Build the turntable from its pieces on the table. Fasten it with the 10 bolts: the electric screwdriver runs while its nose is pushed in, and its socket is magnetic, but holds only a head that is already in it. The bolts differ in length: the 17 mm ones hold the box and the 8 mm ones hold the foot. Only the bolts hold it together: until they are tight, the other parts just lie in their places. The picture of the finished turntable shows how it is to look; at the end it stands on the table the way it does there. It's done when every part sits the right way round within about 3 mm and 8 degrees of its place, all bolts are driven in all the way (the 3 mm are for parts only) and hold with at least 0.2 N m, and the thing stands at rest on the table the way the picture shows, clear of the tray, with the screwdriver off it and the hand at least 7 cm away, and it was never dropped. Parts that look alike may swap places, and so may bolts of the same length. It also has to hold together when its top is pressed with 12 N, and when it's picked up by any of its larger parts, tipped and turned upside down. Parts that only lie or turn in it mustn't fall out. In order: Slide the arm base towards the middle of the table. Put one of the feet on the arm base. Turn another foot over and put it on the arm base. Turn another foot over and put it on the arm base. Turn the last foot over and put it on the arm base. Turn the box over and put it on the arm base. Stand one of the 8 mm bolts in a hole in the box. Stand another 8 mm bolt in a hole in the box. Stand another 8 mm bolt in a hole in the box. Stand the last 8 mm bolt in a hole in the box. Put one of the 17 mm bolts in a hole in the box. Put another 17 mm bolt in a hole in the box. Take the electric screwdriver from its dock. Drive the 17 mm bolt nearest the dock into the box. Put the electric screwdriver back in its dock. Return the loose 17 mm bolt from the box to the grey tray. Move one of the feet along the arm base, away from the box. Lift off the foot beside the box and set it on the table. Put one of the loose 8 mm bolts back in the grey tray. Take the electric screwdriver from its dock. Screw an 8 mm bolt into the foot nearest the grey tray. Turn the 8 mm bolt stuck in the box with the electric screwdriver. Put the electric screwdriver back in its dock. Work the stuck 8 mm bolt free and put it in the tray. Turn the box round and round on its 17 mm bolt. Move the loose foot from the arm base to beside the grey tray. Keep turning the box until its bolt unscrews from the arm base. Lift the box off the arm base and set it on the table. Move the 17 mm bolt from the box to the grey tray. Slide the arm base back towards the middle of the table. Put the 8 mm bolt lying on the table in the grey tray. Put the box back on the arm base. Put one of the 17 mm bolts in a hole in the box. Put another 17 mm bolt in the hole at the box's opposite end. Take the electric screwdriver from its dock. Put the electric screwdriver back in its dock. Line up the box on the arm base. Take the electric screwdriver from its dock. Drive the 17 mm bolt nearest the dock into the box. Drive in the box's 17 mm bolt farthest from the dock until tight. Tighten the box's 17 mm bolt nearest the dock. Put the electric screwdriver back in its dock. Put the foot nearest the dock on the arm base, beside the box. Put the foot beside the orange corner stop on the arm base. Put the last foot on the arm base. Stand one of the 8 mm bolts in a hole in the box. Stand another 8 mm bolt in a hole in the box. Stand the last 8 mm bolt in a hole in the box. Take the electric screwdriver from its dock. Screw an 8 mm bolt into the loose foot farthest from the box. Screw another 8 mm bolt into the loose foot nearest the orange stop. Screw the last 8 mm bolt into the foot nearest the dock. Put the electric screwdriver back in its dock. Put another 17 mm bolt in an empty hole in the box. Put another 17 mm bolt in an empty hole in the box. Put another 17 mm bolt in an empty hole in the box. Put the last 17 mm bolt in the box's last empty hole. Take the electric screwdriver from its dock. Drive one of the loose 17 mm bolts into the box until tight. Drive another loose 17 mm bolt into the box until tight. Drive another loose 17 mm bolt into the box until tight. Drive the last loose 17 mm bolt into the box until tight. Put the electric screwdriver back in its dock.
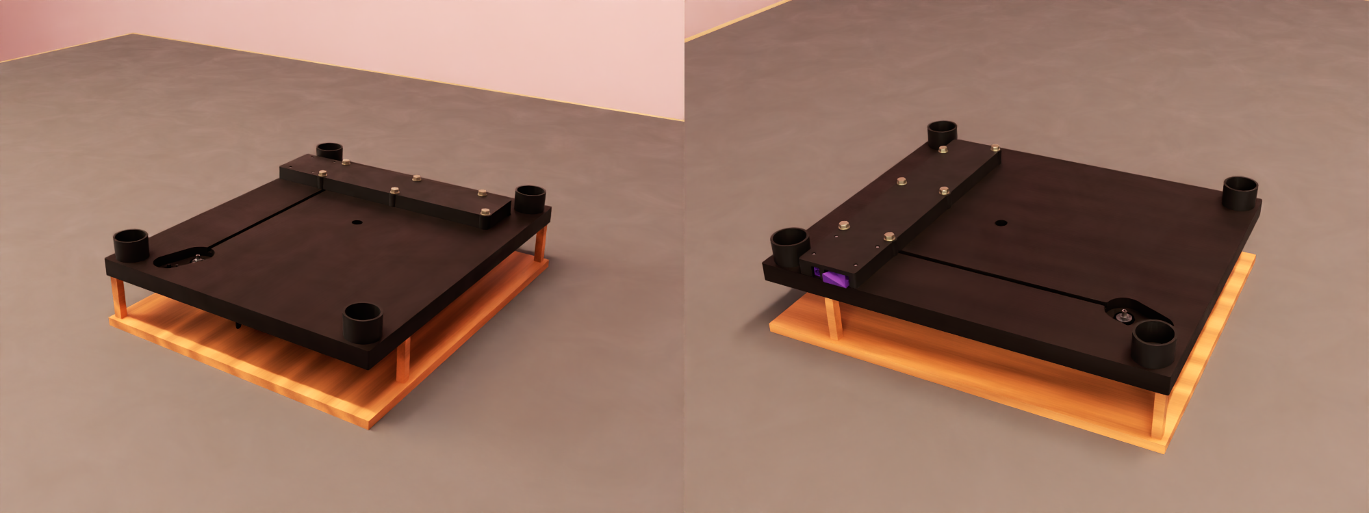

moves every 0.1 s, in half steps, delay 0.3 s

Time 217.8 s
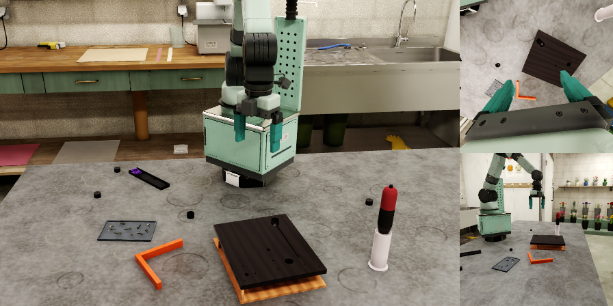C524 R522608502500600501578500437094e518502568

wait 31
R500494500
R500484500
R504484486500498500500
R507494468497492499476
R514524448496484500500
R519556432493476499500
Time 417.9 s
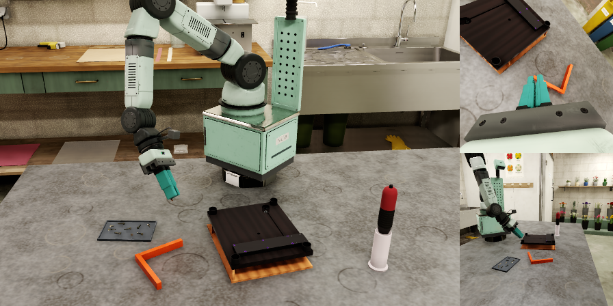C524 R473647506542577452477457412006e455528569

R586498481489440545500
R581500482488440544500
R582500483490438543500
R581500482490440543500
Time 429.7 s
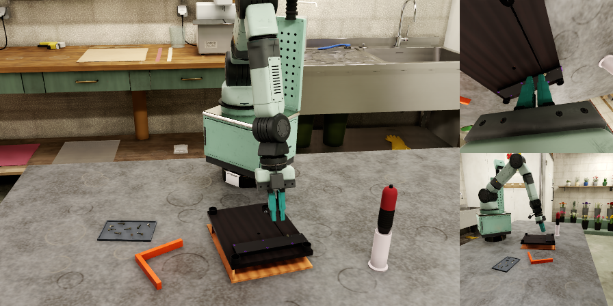C524 R529656494516596477598482491030e511525539

R427512525531560462500
R428510522530562464500
R428510522531564466500
R427510521531566466500
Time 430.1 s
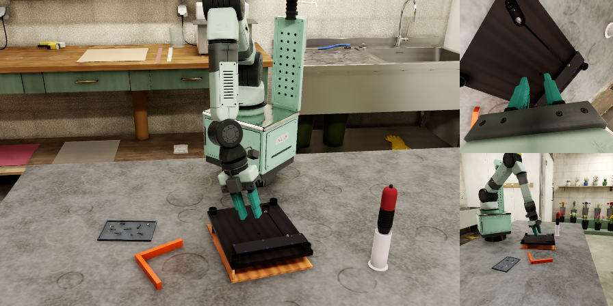C524 R514658500536592487576463447032e497528538

R427510521531566469500
R424510520527566471500
R421510519524568473500e437530510
R419512523521570472500
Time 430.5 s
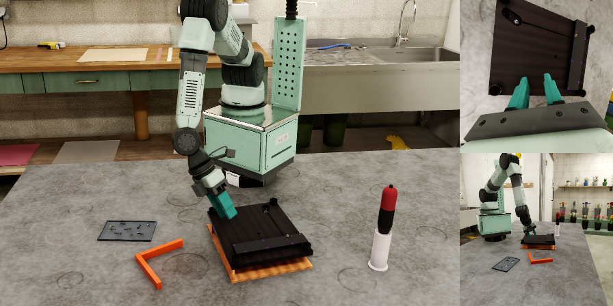C524 R501660503550586487539464415032e485534538

R419514523518570471500
R410516523513570470500
R404516524510570469500
R401514528506570469500
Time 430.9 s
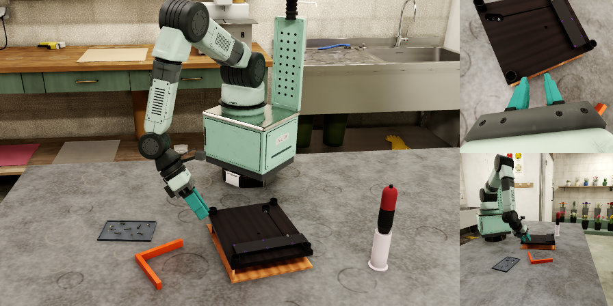C524 R482662508558577472481479404032e471540541

R400516531499566470500e420542554
R399518532496558472500
R412518527493544476500
R437526519494530485500
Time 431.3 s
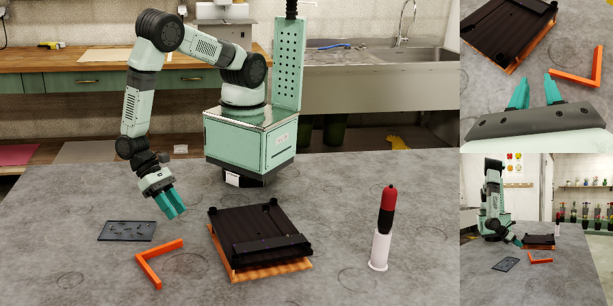C524 R465665513555567450438492422032e453549551

R466528510495516491500
R486518503498508497500
hold
hold
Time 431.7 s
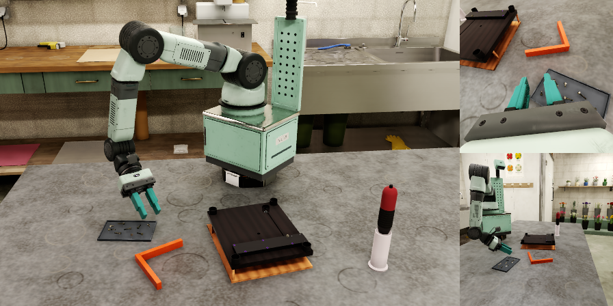C524 R449670518547558433418500442032e442558559

hold
hold
hold
hold
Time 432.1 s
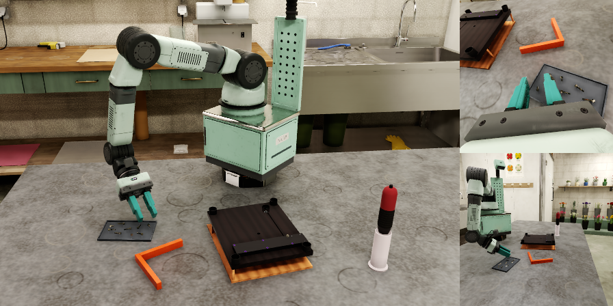C524 R447671518546557432417500444032e442559560

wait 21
R500502500500500500479
R501510502
R502518503500502500500
R502522503
R501520502500502500500
R500516500
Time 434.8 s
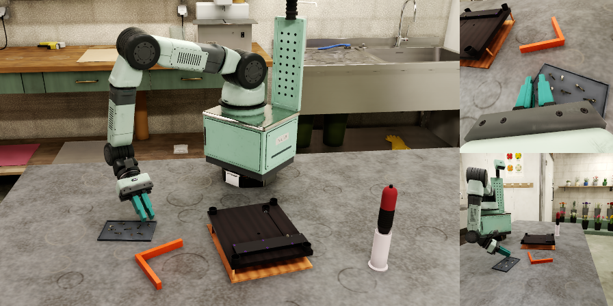C524 R448673518546557432417500444011e441561560

R499510498
hold
hold
R500502500500500500489
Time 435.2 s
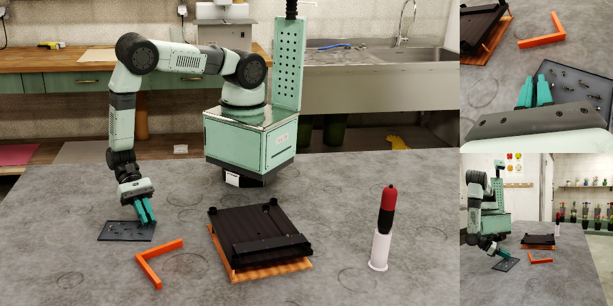C524 R448676518545557431416500445011e440564560

hold
hold
hold
hold
hold
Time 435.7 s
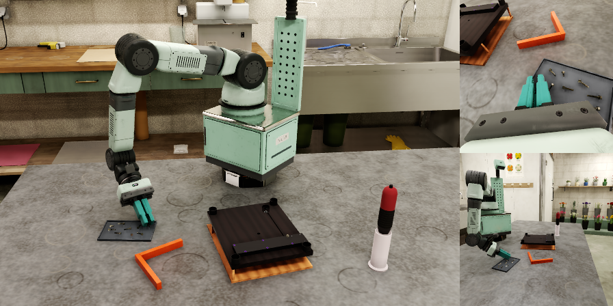C524 R447676518545557431416500445006e440564560

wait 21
R500498500
R500490500
R505476497501498502500
R518462492503490505500
R538458481504476511500
R566464470504458523500e563444449
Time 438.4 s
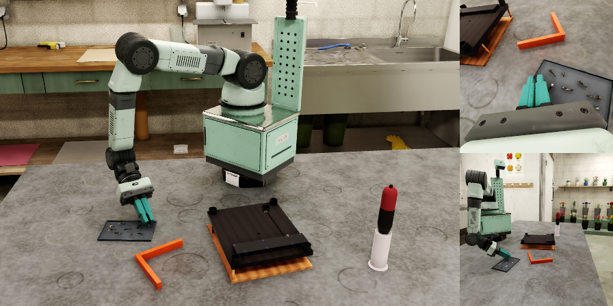C524 R448674518545557431417500445006e441561560

R584474462502444529500
R589478462500436532500
R581482464494434531500
R577482466490432531500
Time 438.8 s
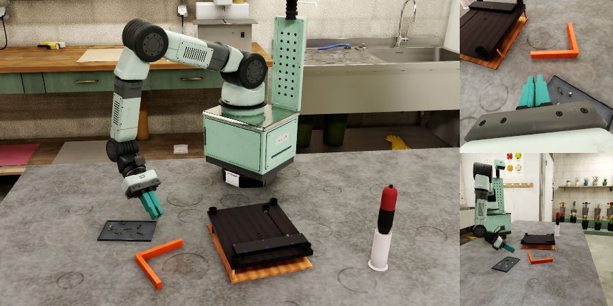C524 R460667513553566446435491425006e452550551

R573484470486432528500
R569484472482432529500
R566486474479434528500
R563486474476434527500e563474478
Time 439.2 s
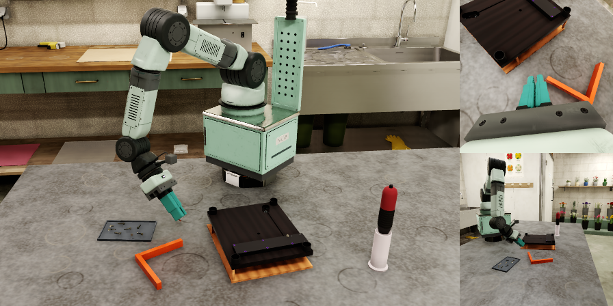C524 R476663506558575468480475405006e467543542

R560488476475438528500
R561488475471436530500
R560488476471438530500
R561488475471440530500
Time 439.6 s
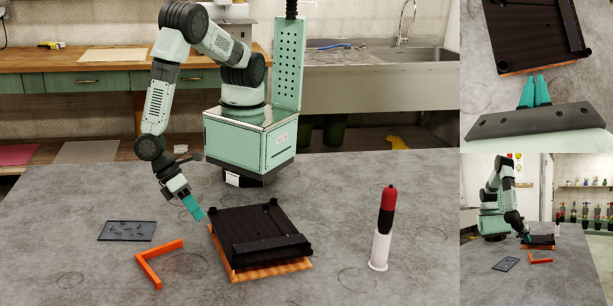C524 R489661501553582481531461413006e479538538

R563486474469440534500
R559486474470442536500
R562486472469442538500
R564488471469444538500
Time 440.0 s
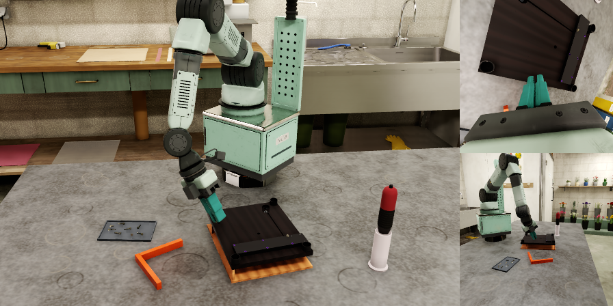C524 R502658496541590484572457446006e489532538

R567486469470448540500
R569488468472452541500
R567492469477458536500
R553506475482470526500
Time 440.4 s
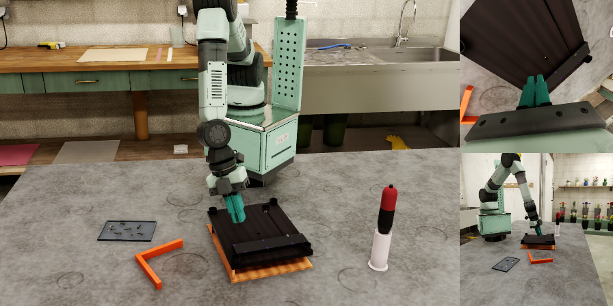C524 R517655489521594475597476494006e499527539

R531514485490484515500
R514512492
hold
hold
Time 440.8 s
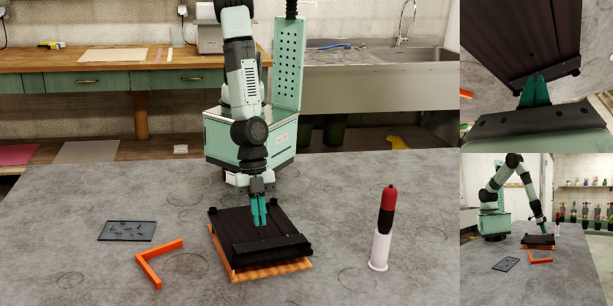C524 R526656485511594468599493514006e508527537

hold
hold
hold
hold
hold
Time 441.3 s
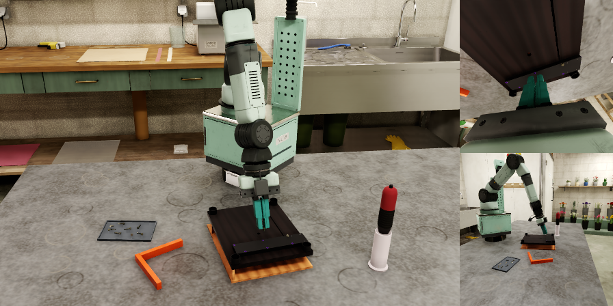C524 R526657485511594468599493514006e508528536

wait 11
R500506500500498500500
R498514501
R498522501501498497500
R499522503501498497500
R498520501
R500516500500498500500
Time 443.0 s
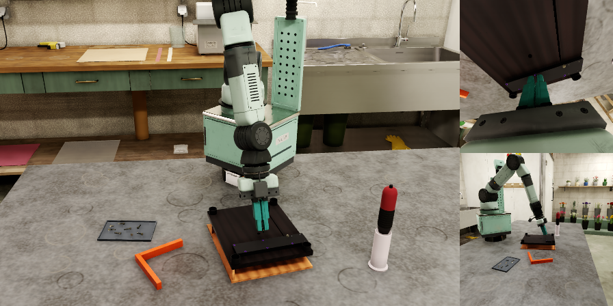C524 R526660485512594468599492515006e505530535

R500514500
R500510500
hold
hold
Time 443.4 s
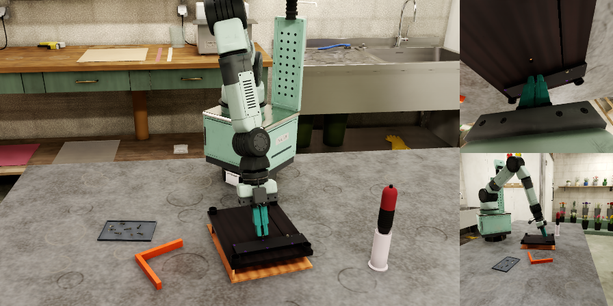C524 R526663485513594469598492516006e502533533

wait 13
R500500500501502502500
R502500499502504503500
hold
R502502499
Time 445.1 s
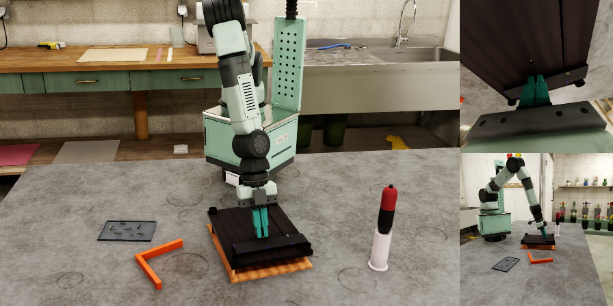C524 R526663485512594469599493516006e503534533

R499506498
R500506500
R498504501
hold
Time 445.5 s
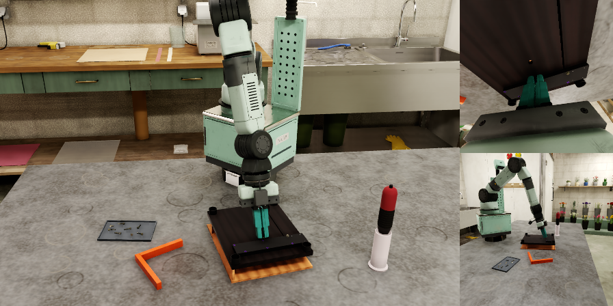C524 R526664485511595469599494514006e506534532

hold
hold
hold
hold
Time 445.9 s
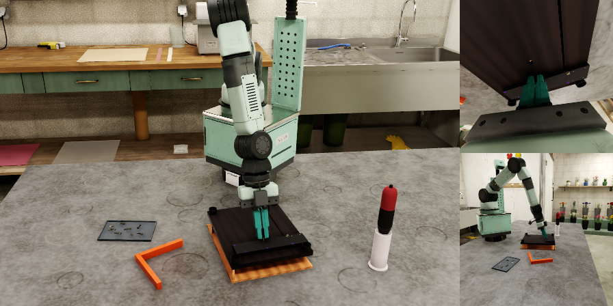C524 R526664484511594469599493514006e505534532

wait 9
R498502501
R498498501
R501496502500502500500
R501496502500504500500
R499500503
R500504500
R500506500
hold
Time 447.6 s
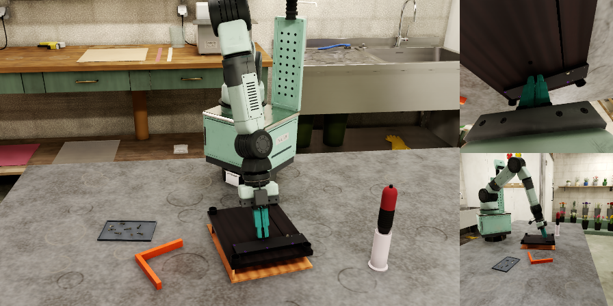C524 R526663485510594469599494513006e505533533

R500502500
hold
hold
hold
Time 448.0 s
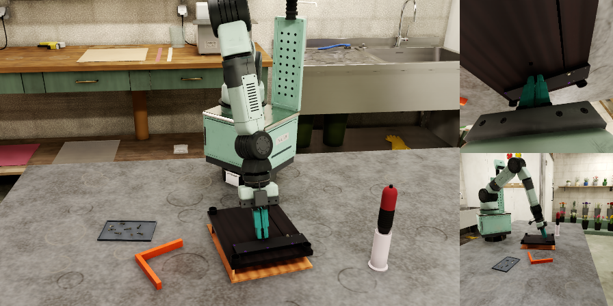C524 R526664485510595469599494513006e505534532

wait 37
R500500500500500500515
R500500500500500500505
hold
hold
hold
hold
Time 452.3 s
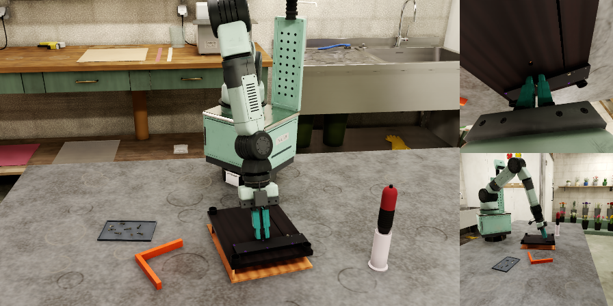C524 R526664485510594469599494513017e505534532

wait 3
R500498500
R500494500
R500486500
R500480500
R500478500
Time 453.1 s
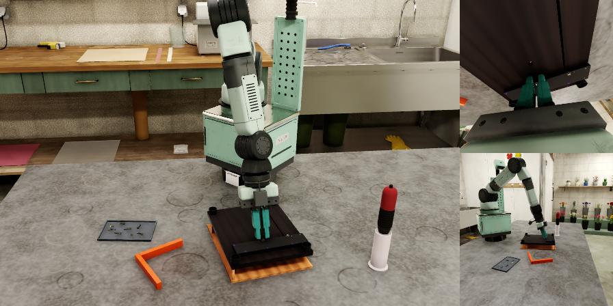C524 R526664485510594469599493513011e505534532

R500476500
R486472503501498497500
R467472511505496493521
R439486518511492487500
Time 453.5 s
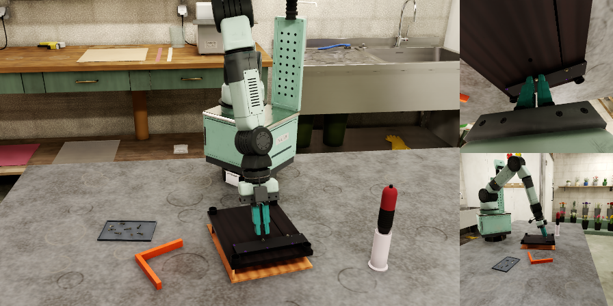C524 R526660485510594469599493513011e508530535

R417504524515488482500e446506505
R402516525521484481500
R402518525524482482500
R398518530529480486500
